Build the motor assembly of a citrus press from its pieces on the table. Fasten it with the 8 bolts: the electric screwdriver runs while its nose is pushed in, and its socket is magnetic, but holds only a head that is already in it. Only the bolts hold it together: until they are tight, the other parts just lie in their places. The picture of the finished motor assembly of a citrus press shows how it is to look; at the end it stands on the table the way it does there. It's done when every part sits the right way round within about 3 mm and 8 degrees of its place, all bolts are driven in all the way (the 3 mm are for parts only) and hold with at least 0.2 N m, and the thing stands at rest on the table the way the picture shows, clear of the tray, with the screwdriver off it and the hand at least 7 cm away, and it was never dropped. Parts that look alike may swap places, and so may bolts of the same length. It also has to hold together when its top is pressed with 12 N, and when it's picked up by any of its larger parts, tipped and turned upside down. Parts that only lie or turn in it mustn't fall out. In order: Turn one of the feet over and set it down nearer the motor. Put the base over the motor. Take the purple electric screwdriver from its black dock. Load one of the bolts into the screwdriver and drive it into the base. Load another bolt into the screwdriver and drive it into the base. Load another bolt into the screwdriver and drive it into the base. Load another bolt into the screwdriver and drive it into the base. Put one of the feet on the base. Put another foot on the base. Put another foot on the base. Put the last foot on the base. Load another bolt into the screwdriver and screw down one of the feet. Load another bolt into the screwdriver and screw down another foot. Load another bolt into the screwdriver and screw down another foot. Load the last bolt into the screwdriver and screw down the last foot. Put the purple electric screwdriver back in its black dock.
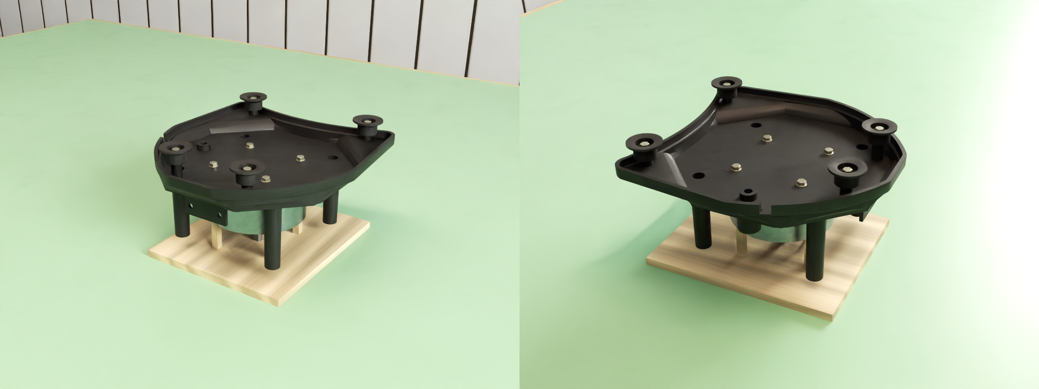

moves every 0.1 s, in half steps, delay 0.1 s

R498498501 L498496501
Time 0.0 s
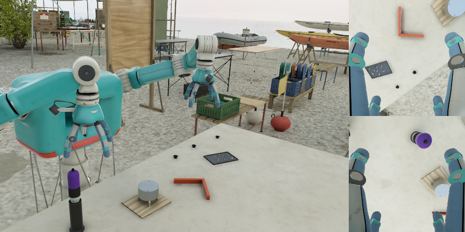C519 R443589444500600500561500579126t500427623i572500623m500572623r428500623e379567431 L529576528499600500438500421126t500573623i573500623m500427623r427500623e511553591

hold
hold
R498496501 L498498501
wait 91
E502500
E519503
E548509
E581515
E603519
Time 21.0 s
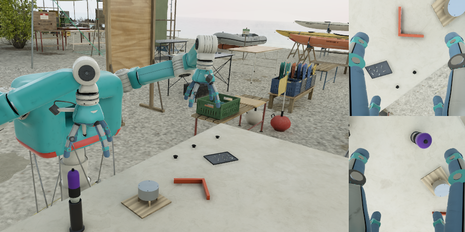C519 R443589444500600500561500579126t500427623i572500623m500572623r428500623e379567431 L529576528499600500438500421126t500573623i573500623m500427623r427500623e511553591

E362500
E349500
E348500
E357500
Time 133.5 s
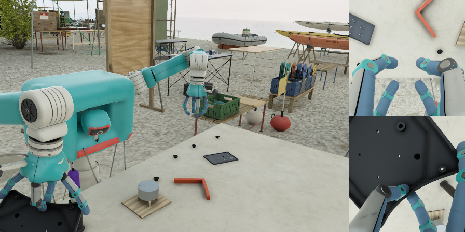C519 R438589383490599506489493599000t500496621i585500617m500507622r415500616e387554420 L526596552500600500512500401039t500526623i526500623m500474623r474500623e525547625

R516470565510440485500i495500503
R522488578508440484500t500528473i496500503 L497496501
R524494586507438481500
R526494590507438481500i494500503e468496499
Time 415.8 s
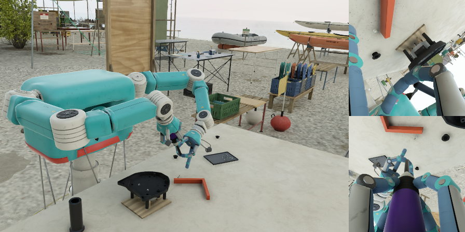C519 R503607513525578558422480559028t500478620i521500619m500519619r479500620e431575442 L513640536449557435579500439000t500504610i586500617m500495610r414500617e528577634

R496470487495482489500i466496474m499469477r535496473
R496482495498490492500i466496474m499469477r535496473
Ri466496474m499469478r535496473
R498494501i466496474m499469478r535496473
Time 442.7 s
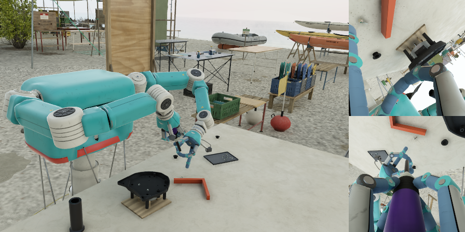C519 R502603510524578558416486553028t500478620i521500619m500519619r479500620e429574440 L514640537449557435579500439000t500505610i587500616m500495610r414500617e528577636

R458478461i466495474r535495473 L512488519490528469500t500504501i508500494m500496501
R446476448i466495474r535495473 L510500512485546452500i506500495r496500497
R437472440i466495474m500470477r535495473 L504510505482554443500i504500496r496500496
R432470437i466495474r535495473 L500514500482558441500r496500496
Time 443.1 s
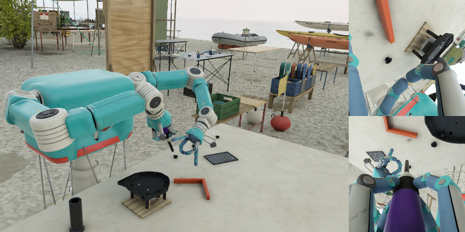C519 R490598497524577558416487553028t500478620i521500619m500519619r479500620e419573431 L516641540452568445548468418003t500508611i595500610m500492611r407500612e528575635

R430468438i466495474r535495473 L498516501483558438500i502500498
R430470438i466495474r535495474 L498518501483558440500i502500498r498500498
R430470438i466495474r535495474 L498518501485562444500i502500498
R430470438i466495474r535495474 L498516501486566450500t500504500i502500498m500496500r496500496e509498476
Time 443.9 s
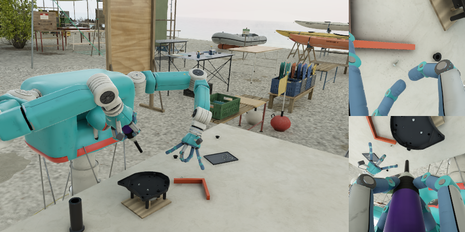C519 R462587470524577558416487553028t500478620i521500619m500519619r479500620e386570416 L516651540470591470433458439011t500512611i592500612m500488611r408500612e532576625

R462480466i466495474m500470478r535495474 L499518503496574459500i502500498
R476486482i466495474r535495474 L499518503499576463500i504500496e508500466
Ri466495474r535495474 L498520501503578468500
R497494499i466495474r535495474 L499520498506580471500
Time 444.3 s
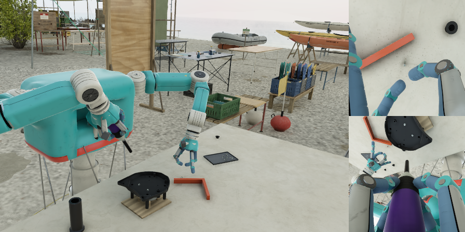C519 R458586466524577559416486553028t500478620i521500619m500519619r479500620e379568416 L516655541481596481404477481011t500512611i592500612m500488611r408500612e533577618

Ri466495474r535495474 L497520499509580474500
Ri466495474r535495474 L497516499509580476500
Ri466495474r535495474 L498516501509578476500e506498452
Ri466495474r535495474 L500514500508568479500
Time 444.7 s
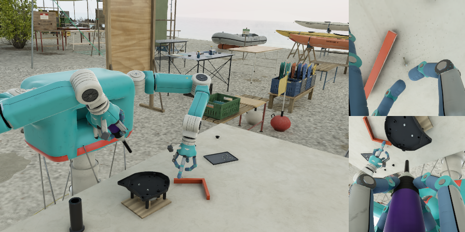C519 R458586466524577558416486552028t500478620i521500619m500519619r479500620e380569416 L517660541492600496408494539011t500512611i592500612m500488611r408500612e535578608

Ri466495474r535495474 L498508501506548486500
Ri466495474r535495474 L498500501503530491500
Ri466495474r535495474
Ri466495474r535495474
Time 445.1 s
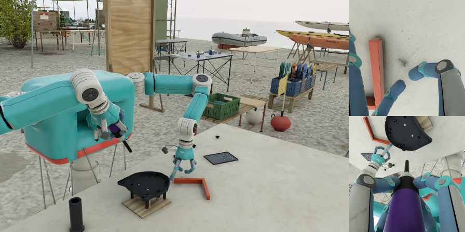C519 R458586466524577558416486553028t500478620i521500619m500519619r479500620e380569416 L517662541500600500420500561011t500512611i592500612m500488611r408500612e535578604

Ri466495474r535495474
Ri466495474r535495474
Ri466495474r535495473 L498496501500500500500
Ri466495474r535495473
Ri466495474r535495474
Ri466495474r535495474
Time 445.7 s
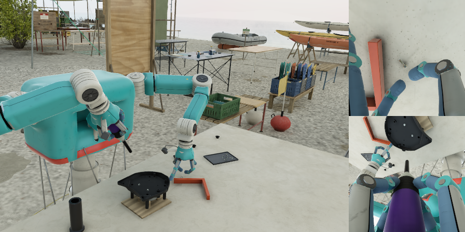C519 R458586466524577559416486552028t500478620i521500619m500519619r479500620e380570416 L517662541499600500420499560011t500512611i592500612m500488611r408500612e535578604

Ri466495474r535495474
Ri466495474r535495473
Ri466495474r535495473
Ri466495474r535495473
Ri466495474r535495474
Ri466495474r535495474
Ri466495474r535495473
Ri466495474r535495473
Ri466495474r535495473
Ri466495474r535495473
Ri466495474r535495473
Ri466495474r535495473
Ri466495474r535495473
Ri466495474r535495473
Ri466495474r535495473
Ri466495474r535495473
Ri466495474r535495473
Ri466495474r535495473
Ri466495474r535495473
Ri466495474r535495473
Ri466495474r535495473
Ri466495474r535495473
Ri466495474r535495473
Ri466495474r535495473
Ri466495474r535495473
Ri466495474r535495473
Ri466495474r535495473
Ri466495474r535495473
Ri466495474r535495473
Ri466495474r535495473
Ri466495474r535495473
Ri466495474r535495473
Ri466495474r535495473
Ri466495474r535495473
Ri466495474r535495473
Ri466495474r535495473
Ri466495474r535495473
Ri466495474r535495473
Ri466495474r535495473
Ri466495474r535495473
Ri466495474r535495473
Ri466495474r535495473
Ri466495474r535495473
Ri466495474r535495473
Ri466495474r535495473
Ri466495474r535495473
Ri466495474r535495473
Ri466495474r535495473
Ri466495474r535495473
Ri466495473r535495473
Ri466495473r535495473
Ri466495474r535495473
Ri466495474r535495473
Ri466495474r535495473
Ri466495473r535495473 L498498501
Ri466495473r535495473 L496502499500504500500
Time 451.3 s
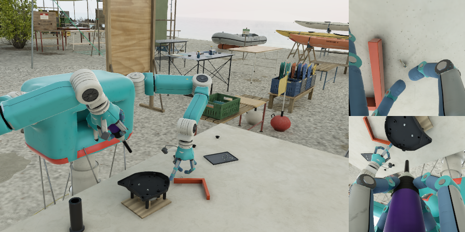C519 R458586466524577559416486552028t500478620i521500619m500519619r479500620e380570416 L517662541499600500421499561011t500512611i592500612m500488611r408500612e535578604

Ri466495474r535495473 L492508496500508500500
Ri466495474r535495473 L491514492500512500500
Ri466495473r535495473 L491518490500514500500
Ri466495473r535495473 L494520494500510500500
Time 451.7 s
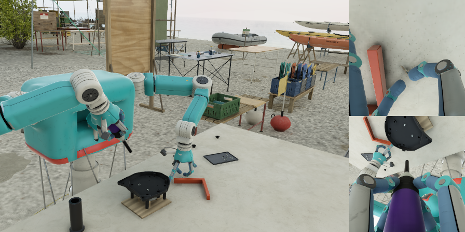C519 R458586466524577559416486552028t500478620i521500619m500519619r479500620e380570416 L515665539499600500425499567011t500512611i592500612m500488611r408500612e535581601

Ri466495473r535495473 L497518499
Ri466495474r535495473 L498512501
Ri466495474r535495473 L497508499
Ri466495473r535495473 L497504499500502500500m500497502
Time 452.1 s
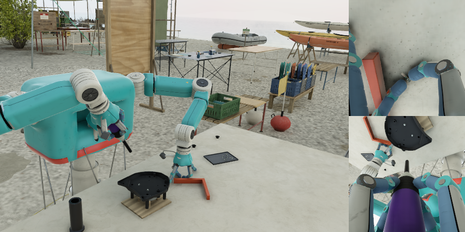C519 R458586466524578558416486553028t500478620i521500619m500519619r479500620e380570416 L515668539500600500426500568008t500512611i592500612m500491609r408500612e535582601

Ri466495473r535495473 Lt500495500m500502502
Ri466495473r535495473
Ri466495474r535495473 L497502497t500495500m500503501
Ri466495474r535495473 Lt500495500m500504501
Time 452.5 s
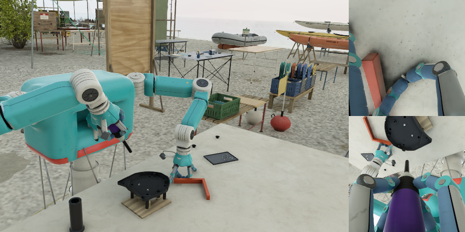C519 R458586466524577559416486553028t500478620i521500619m500519619r479500620e380570416 L515668539500600500427500568001t500508611i592500612m500493611r407500611e535583601

Ri466495473r535495473 L497500499t500499500m500500501
Ri466495473r535495473 Lt500499498i503500497m500503497r498500498
Ri466495473r535495473 Lt500498497i500500499m500504496r501500500
Ri466495473r535495473 Lt500497498i498500501m500505497r502500502
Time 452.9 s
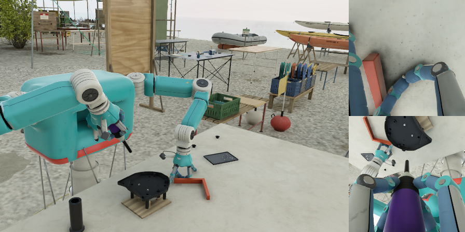C519 R458586466524577559416486553028t500478620i521500619m500519619r479500620e380570416 L515668539500600500427500568000t500507610i592500612m500495610r407500612e535583601

Ri466495473r535495473 Li497500502m500503499r503500503
Ri466495473r535495473 Li497500502r504500503
Ri466495473r535495473 Lm500503498
Ri466495473r535495473 Li497500502
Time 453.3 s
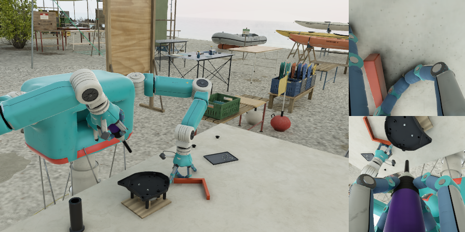C519 R458586466524577558416486552028t500478620i521500619m500519619r479500620e380570416 L515668539500600500427500568000t500506610i590500613m500495610r408500612e535583601

Ri466495473r535495473 Lr505500504
Ri466495473r535495473
Ri466495473r535495473 L499498503
Ri466495473r535495473 L499488503
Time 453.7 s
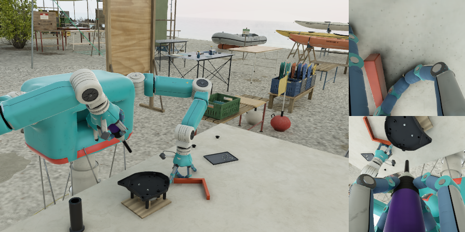C519 R458586466524577559416486552028t500478620i521500619m500519619r479500620e380570416 L515668539499600500427500568000t500506610i589500614m500495610r409500613e535583601

Ri466495473r535495473 L499476503
Ri466495473r535495473 L499468503
Ri466495473r535495473 L500470500
Ri466495473r535495473 L500482500
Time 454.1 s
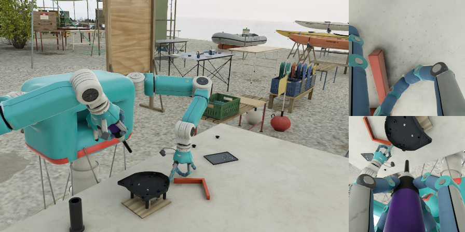C519 R458586466524577559416486552028t500478620i521500619m500519619r479500620e380570416 L515663539500600500427500568000t500506610i584500618m500495610r412500616e535580602

Ri466495473r535495473
Ri466495473r535495473 L499496503m500504497
Ri466495473r535495473
Ri466495473r535495473
Ri466495473r535495473
Ri466495473r535495473
Ri466495473r535495473
Ri466495473r535495473
Ri466495473r535495473
Ri466495473r535495473
Ri466495473r535495473
Ri466495473r535495473
Ri466495473r535495473
Ri466495473r535495473
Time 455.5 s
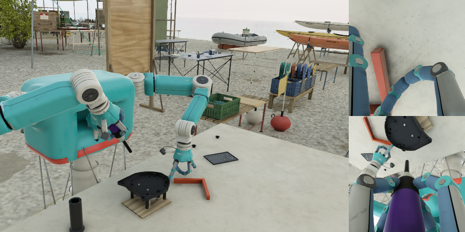C519 R458586466524577559416486552028t500478620i521500619m500519619r479500620e380570416 L515663539499600500427499568000t500506610i584500618m500495610r412500616e535579602

Ri466495473r535495473 Lt500498499
Ri466495473r535495473
Ri466495473r535495473
Ri466495473r535495473
Ri466495473r535495473
Ri466495473r535495473
Ri466495473r535495473
Ri466495473r535495473
Ri466495473r535495473
Ri466495473r535495473
Ri466495473r535495473
Ri466495473r535495473
Ri466495473r535495473
Ri466495473r535495473
Ri466495473r535495473
Ri466495473r535495473
Ri466495473r535495473
Ri466495473r535495473
Ri466495473r535495473
Ri466495473r535495473
Ri466495473r535495473
Ri466495473r535495473
Ri466495473r535495473
Ri466495473r535495473
Ri466495473r535495473
Ri466495473r535495473
Ri466495473r535495473 Lm500505496
Ri466495473r535495473
Ri466495473r535495473
Ri466495473r535495473
Ri466495473r535495473
Ri466495473r535495473
Ri466495473r535495473
Ri466495473r535495473
Ri466495473r535495473
Ri466495473r535495473
Ri466495473r535495473
Ri466495473r535495473
Ri466495473r535495473
Ri466495473r535495473
Ri466495473r535495473
Ri466495473r535495473 Lt500499500
Ri466495473r535495473
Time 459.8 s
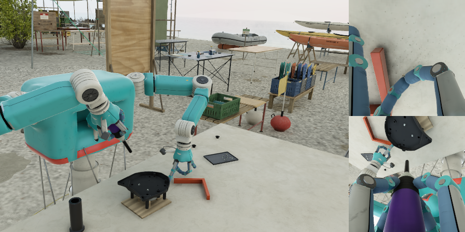C519 R458586466524577559416486552028t500478620i521500619m500519619r479500620e380570416 L515663539499600500427499568000t500506611i584500618m500495610r412500616e535579602

Ri466495473r535495473
Ri466495473r535495473
Ri466495473r535495473
Ri466495473r535495473
Ri466495473r535495473
Ri466495473r535495473
Ri466495473r535495473
Ri466495473r535495473
Ri466495473r535495473
Ri466495473r535495473
Ri466495473r535495473
Ri466495473r535495473
Ri466495473r535495473
Ri466495473r535495473
Ri466495473r535495473
Ri466495473r535495473
Ri466495473r535495473
Ri466495473r535495473
Ri466495473r535495473
Ri466495473r535495473
Ri466495473r535495473
Ri466495473r535495473
Ri466495473r535495473
Ri466495473r535495473
Ri466495473r535495473
Ri465495473r535495473
Ri465495473r535495473
Ri466495473r535495473
Ri466495473r535495473
Ri466495473r535495473
Ri465495474r535495473
Ri465495474r535495473
Ri465495473r535495473
Ri465495473r535495473
Ri465495473r535495473
Ri466495473r535495473
Ri466495474r535495473
Ri465495474m500470479r535495473
Ri465495474r535495473
Ri465495473r535495473
Ri465495473r535495473
Ri465495473r535495473
Ri465495473r535495473
Ri465495473r535495473
Ri465495473r535495473
Ri465495473r535495473
Ri465495473r535495473
Ri465495473r535495473
Ri465495473r535495473
Ri465495473r535495473
Ri465495473r535495473
Ri465495473r535495473
Ri465495473r535495473
Ri465495473r535495473
Ri465495473r535495473
Ri465495473r535495473
Ri465495473r535495473
Ri465495473r535495473 Lm500505495
Ri465495473r535495473
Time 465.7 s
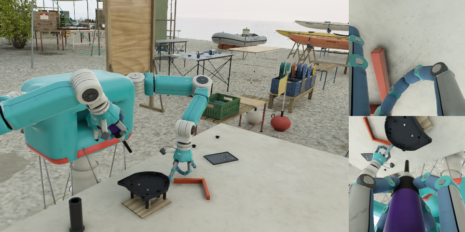C519 R458586466524577559416486552028t500478620i521500619m500519619r479500620e380570416 L515663539499600500427499568000t500506611i584500618m500495610r412500616e535579602

Ri465495473r535495473
Ri465495473r535495473
Ri465495473r535495473
Ri465495473r535495473
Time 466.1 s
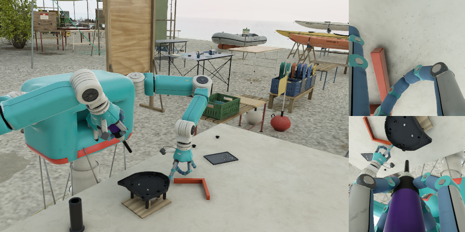C519 R458586466524577559416486552028t500478620i521500619m500519619r479500620e380570416 L515663539499600500427499568000t500506611i584500618m500495610r412500616e535579602

Ri465495473r535495473
Ri465495473r535495473
Ri465495473r535495473
Ri465495473r535495473
Ri465495473r535495473
Ri465495473r535495473
Ri465495473r535495473
Ri465495473r535495473
Ri465495473r535495473
Ri465495474r535495473
Ri465495474r535495473
Ri465495473r535495473
Ri465495473r535495473
Ri465495473r535495473
Ri465495473r535495473
Ri465495473r535495473
Ri465495473r535495473
Ri465495474r535495473
Ri465495474r535495473
Ri465495473r535495473
Ri465495473r535495473
Ri465495473r535495473
Ri465495473r535495473
Ri465495473r535495473
Ri465495474r535495473
Ri465495474r535495473
Ri465495473r535495473
Ri465495473r535495473
Ri465495473r535495473
Ri465495473r535495473
Ri465495474r535495473
Ri465495474r535495473
Ri465495473r535495473
Ri465495473r535495473
Ri465495473r535495473
Ri465495473r535495473
Ri465495474r535495473
Ri465495474r535495473
Ri465495473r535495473
Ri465495473r535495473
Ri465495473r535495473
Ri465495473r535495473
Ri465495474r535495473
Ri465495474r535495473
Ri465495473r535495473
Ri465495473r535495473
Ri465495473r535495473
Ri465495473r535495473
Ri465495473r535495473
Ri465495473r535495473
Ri465495473r535495473
Ri465495473r535495473
Ri465495473r535495473
Ri465495473r535495473
Ri465495473r535495473
Ri465495473r535495473
Ri465495473r535495473
Ri465495473r535495473
Ri465495473r535495473
Ri465495473r535495473
Ri465495473r535495473
Ri465495473r535495473
Ri465495473r535495473
Ri465495473r535495473
Ri465495473r535495473
Ri465495473r535495473
Ri465495473r535495473
Ri465495473r535495473
Ri465495473r535495473
Ri465495473r535495473
Ri465495473r535495473
Ri465495473r535495473
Ri465495473r535495473
Ri465495473r535495473
Ri465495473r535495473
Ri465495473r535495473
Ri465495473r535495473
Ri465495473r535495473
Ri465495473r535495473
Ri465495473r535495473
Ri465495473r535495473
Ri465495473r535495473
R499496503i465495473r535495473 L498496501500498500500
R502498508i465495473r535495473 L497492499499488503500
R509500514i465495473r535495473 L497490497496472508500
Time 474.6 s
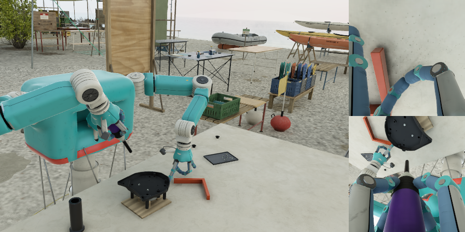C519 R458586467524577559416486552028t500478620i521500619m500519619r479500620e380570416 L515662539499600500425499566000t500506611i584500618m500495610r412500616e535579602

R516502518i465495473r535495473 L497486497492450513500
R521506521i465495473r535495473 L494480495489432518500
R528510529i465495473r535495473 L492478494490424522500e498496534
R534512535i465495473r535495473 L492478494489420524500
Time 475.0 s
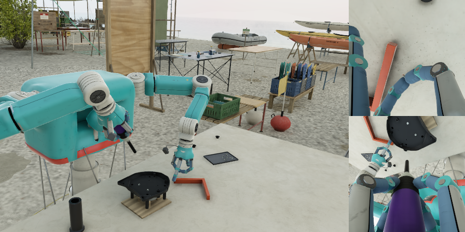C519 R463589471524578559416486552028t500478620i521500619m500519619r479500620e386570416 L514659537488599491404491526000t500506611i584500618m500495610r412500616e535580608

R539514536i465495473r535495473 L494480495491420526500
R539516536i465495473r535495473 L494480495494420529500
R537514537i465495473r535495473 L494478494497422532500
R537512537i465495473r535495473 L492478496501424535500e494496529
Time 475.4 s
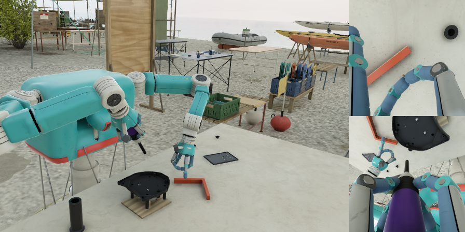C519 R473593480524578559416486552028t500478620i521500619m500519619r479500620e396572419 L512655535476594475413468463000t500506611i584500618m500497609r412500616e534580616

R539514536i465495473r535495473 L494478495501424537500m500504497
R539516536i465495473r535495473 L494478495502424539500t500497497m500502499
R539518536i465495473r535495473 L496480499505426542500
R539514538i465495473r535495473 L498478501508428546500t500497498
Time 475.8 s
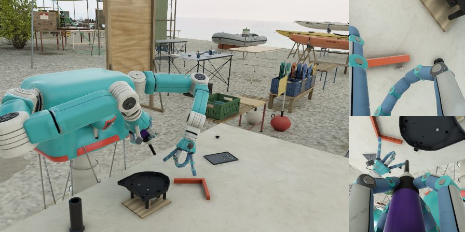C519 R482598488524578559416486552028t500478620i521500619m500519619r479500620e406573423 L511651534466586461459450424000t500505610i584500618m500496609r412500616e533580622

R538516541i465495473r535495473 L501478502509430548500
R538516541i465495473r535495473 L501478504510432551500
R539516538i465495473r535495473 L502476506512436553500
R540514540i465495473r535495473 L502476506515438554500e493494523
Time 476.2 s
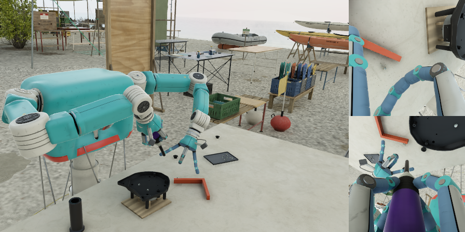C519 R490602496524578559416486552028t500478620i521500619m500519619r479500620e415575428 L512646534458575449520453414000t500505610i584500618m500496609r412500616e531580628

R537512539i465495473r535495473 L504476505516440558500
R533508540i465495473r535495473 L504478505518444559500
R532498542i465495473r535495473 L502478508518448559500
R532494540i465495473r535495473 L500480508517452555500
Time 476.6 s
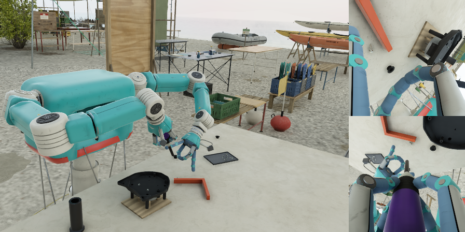C519 R498605505524578559416486552028t500478620i521500619m500519619r479500620e424576435 L512642535450562440568485428000t500505610i584500618m500496609r412500616e529580633

R527492533i465495473r535495473 L500486506513464540500
R518492526i465495473r535495473 L501490502508478525500
R510490520i465495473r535495473 L498492501502490512500
R507490517i465495473r535495473
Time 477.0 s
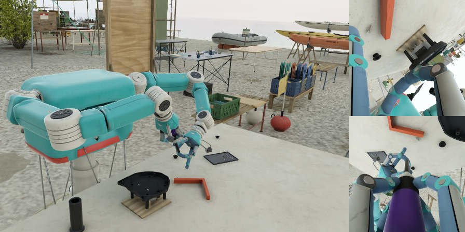C519 R502604510524578558416486552028t500478620i521500619m500519619r479500620e429575440 L513641535450557435579500439000t500505610i584500618m500496609r412500616e528580635

R503492510i465495473r535495473
R499494504i465495473r535495473
Ri465495473r535495473
Ri465495473r535495473
Ri465495473r535495473
Ri465495473r535495473
